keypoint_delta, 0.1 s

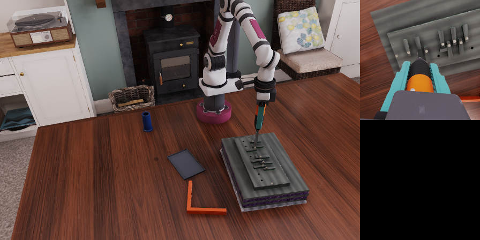R 251 636 839, 0 100 0, -22 0 -98, 30. Camera 1604, -3 59 81, 100 5 0

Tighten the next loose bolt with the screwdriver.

R500501501494500471507500529
